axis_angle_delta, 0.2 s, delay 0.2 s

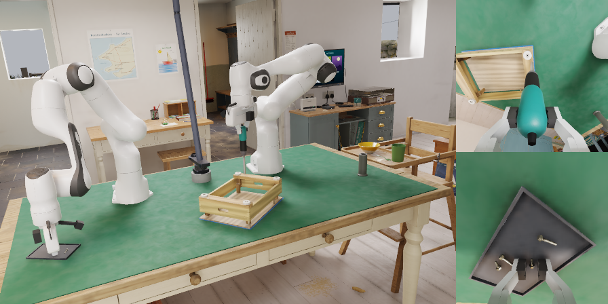R 423 -693 16, -1 0 -100, 100 7 0, 14. L 287 111 296, -1 0 -100, -52 85 1, 35. Camera 1746 -580 650, -89 37 -27, 40 91 -6

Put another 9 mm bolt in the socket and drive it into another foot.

right position: 0.0 0.0 0.5; rotation: -0.84 -0.51 -0.17 0.1; gripper: 2.1
left position: 0.0 0.0 -0.3; rotation: 0.07 -1.00 0.01 0.5; gripper: 2.5
